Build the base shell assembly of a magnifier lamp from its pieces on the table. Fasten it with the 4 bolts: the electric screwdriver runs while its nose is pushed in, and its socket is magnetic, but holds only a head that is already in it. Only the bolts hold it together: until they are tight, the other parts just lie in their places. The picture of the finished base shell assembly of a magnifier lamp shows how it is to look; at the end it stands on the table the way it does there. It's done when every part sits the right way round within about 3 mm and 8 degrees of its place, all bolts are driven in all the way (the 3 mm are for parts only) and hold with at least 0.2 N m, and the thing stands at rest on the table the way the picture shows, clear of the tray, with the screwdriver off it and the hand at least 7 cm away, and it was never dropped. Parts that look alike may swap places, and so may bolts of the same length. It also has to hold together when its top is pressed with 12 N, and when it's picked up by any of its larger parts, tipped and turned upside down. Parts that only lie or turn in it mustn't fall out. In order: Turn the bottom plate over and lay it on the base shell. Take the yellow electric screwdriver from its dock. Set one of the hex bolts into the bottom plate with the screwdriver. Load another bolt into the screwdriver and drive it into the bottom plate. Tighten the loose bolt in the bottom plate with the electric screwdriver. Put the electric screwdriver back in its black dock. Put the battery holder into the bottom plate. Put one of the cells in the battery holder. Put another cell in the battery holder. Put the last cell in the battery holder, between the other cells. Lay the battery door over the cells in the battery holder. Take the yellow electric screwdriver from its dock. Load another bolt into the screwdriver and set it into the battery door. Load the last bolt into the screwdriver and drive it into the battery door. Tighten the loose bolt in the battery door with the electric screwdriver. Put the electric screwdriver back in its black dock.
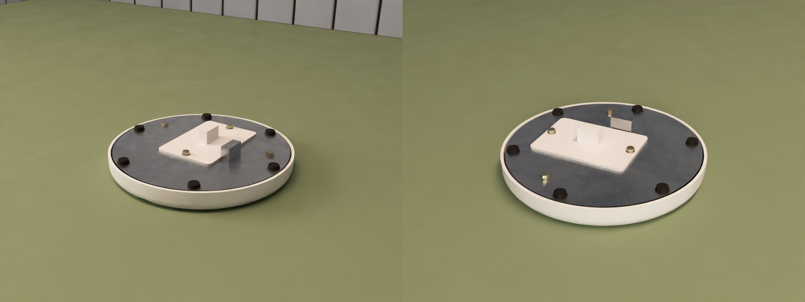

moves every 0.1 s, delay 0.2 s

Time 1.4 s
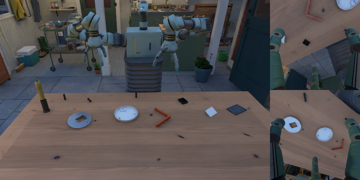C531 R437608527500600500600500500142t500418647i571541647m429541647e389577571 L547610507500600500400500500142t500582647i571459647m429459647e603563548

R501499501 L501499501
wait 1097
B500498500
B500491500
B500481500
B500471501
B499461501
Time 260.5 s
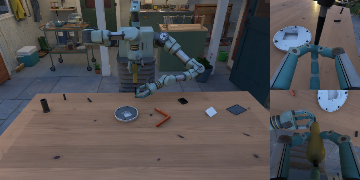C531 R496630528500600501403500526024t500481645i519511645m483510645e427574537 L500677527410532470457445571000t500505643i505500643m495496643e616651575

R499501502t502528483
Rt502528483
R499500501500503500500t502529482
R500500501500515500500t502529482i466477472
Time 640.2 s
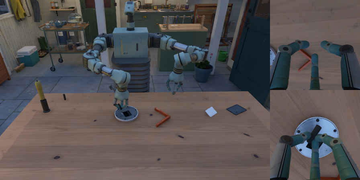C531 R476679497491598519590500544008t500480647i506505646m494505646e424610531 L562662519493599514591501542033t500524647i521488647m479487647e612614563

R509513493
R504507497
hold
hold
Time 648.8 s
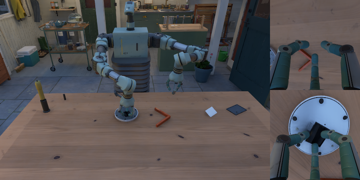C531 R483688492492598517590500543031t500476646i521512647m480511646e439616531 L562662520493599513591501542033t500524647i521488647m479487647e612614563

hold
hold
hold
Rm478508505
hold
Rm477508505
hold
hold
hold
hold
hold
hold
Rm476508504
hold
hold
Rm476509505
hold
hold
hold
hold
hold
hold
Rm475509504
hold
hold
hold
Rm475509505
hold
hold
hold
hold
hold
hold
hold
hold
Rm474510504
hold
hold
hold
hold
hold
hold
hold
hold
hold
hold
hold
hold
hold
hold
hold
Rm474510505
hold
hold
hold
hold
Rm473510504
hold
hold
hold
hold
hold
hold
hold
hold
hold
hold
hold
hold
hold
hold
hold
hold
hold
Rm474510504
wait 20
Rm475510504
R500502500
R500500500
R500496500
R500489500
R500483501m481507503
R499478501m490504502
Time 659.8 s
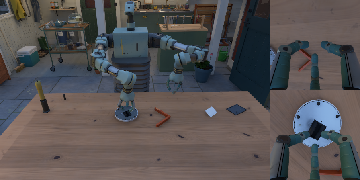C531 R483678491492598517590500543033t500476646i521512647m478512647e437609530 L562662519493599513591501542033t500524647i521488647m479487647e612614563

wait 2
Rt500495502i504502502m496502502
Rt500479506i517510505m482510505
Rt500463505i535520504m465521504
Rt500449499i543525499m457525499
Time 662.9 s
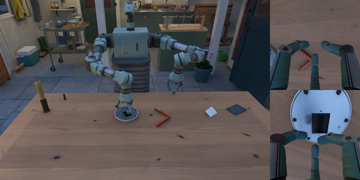C531 R483682487500600500600500492016t500474638i509506627m491506627e427615531 L562662519493599514591501542033t500524647i521488647m479487647e612614563

Rt500497498
hold
Rm498502501
hold
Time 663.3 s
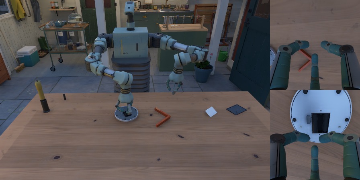C531 R483682487500600500600500492026t500478632i517510632m482510632e427616531 L562662519493599514591501542033t500524647i521488647m479487647e612614563

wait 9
R499501502
R499505501
R499511501
R499516501
R499518501
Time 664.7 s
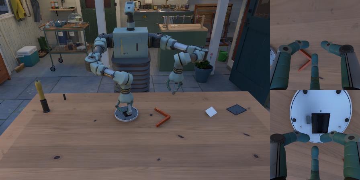C531 R483683487500600500600500492028t500478632i519510632m481511632e427616531 L562662519493599514591501542033t500524647i521488647m479487647e612614563

R499515501
R499512501
R499509501
R499507501
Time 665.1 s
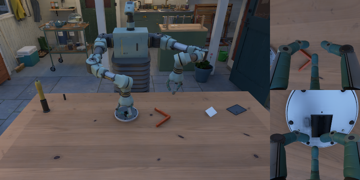C531 R483688487500600500600500492028t500478632i519510632m481511632e428620532 L562662519493599514591501542033t500524647i521488647m479487647e612614563

R499505501
R499503501
hold
hold
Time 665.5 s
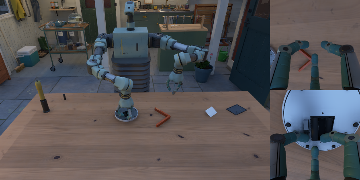C531 R483691486500600500600500492028t500478632i519510632m481511632e429622532 L562662519493599514591501542033t500524647i521488647m479487647e612614563

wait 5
R499498502
hold
R498498502
hold
hold
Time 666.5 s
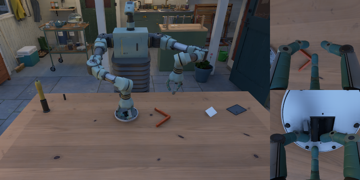C531 R483692487500600500600500492028t500478632i519510632m481511632e429622532 L562662519493599514591501542033t500524647i521488647m479487647e612614563

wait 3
Rt500502500i499500500m501499500
Rt500506500i496498500m504498500
hold
Ri496498500m504498500
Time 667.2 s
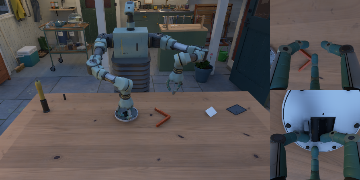C531 R482692487500600500600500492026t500479632i518510632m481511632e429622532 L562662519493599514591501542033t500524647i521488647m479487647e612614563

Rt500503500i496498500m504498500
Rt500503500i496498500m504498500
Rt500504500i496498500m504498500
Rt500499500i501500500m504498500
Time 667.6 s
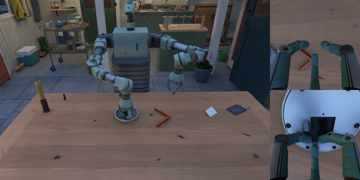C531 R482692487500600500600500492016t500484632i514508632m486508632e429622532 L562662519493599514591501542033t500524647i521488647m479487647e612614563

Rm504497500
Rm504497500
Rm504497500
Rm504498500
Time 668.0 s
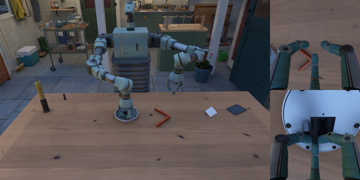C531 R482692487500600500600500492013t500484633i514508633m491505633e429622532 L562662519493599514591501542033t500524647i521488647m479487647e612614563

Rt500501499i499499499m501500499
Rt500504499i496498498m503499498
Rt500505498i494496496m504498496
hold
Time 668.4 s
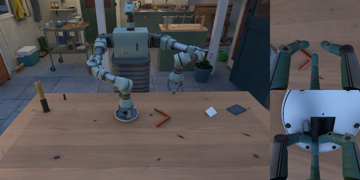C531 R482692487500600500600500492010t500484632i514508632m494503632e429622532 L562662519493599514591501542033t500524647i521488647m479487647e612614563

Ri494495497m503498498
Ri494495496
hold
hold
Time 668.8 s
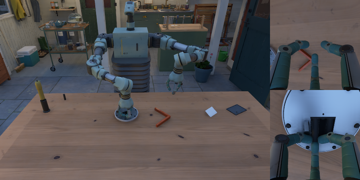C531 R482692487500600500600500492008t500485633i513508633m496502630e429622532 L562662519493599514591501542033t500524647i521488647m479487647e612614563

Rt500505497
R499498501m502499499
R499496501
R499494501
R500491501
R500489501
R500486500
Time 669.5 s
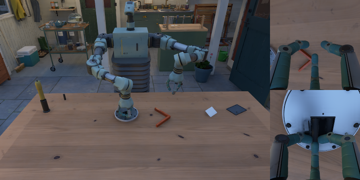C531 R482691487500600500600500492007t500485633i513508633m496502631e429621532 L562662519493599514591501542033t500524647i521488647m479487647e612614563

R499485500
R499485500i495494496m502500499
R499488500
R500491501
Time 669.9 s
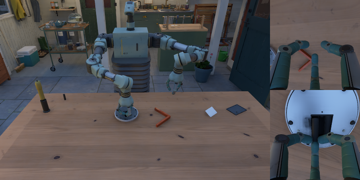C531 R483688486500600500600500492007t500485633i513509633m497502630e428619532 L562662519493599514591501542033t500524647i521488647m479487647e612614563

R500494501m501499499
hold
hold
Ri496494496
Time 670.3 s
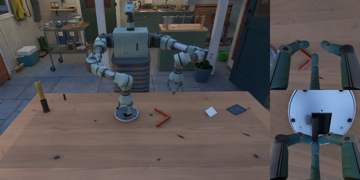C531 R483685486500600500600500492007t500485633i512508633m497503630e428617531 L562662519493599514591501542033t500524647i521488647m479487647e612614563

Rm501500500
hold
Ri496494496
R499497502
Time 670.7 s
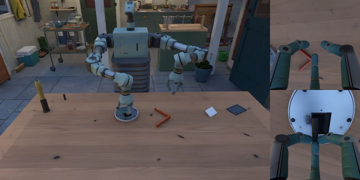C531 R483684486500600500600500492006t500485633i512508632m497502630e428617531 L562662519493599514591501542033t500524647i521488647m479487647e612614563

R499493502m500499500
R495487505501500500500
R489482510503500501500
R478482519505500502500
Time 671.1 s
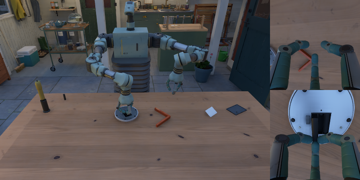C531 R483684486500600500600500492006t500485633i513508632m497503630e428617531 L562662519493599514591501542033t500524647i521488647m479487647e612614563

R466487530508500503500
R455492540510500504500
R449497548512500505500
R448501549512500506500
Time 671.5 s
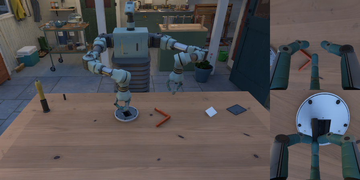C531 R477679491498600504600502492006t500485633i513508632m497502631e422613531 L562662519493599514591501542033t500524647i521488647m479487647e612614563

R451505547512500506500t500505496
R459512539510500505500
R470521529507500503500
R481529520504500502500
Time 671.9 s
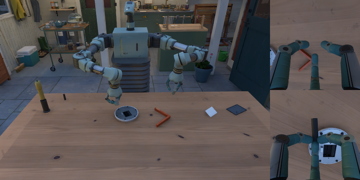C531 R461679507492598517599509493006t500485632i513507632m497502631e406612535 L561662519493599514591501542033t500524647i521488647m479487647e612614563

R488533513
R493531509
R496526506
R498520504
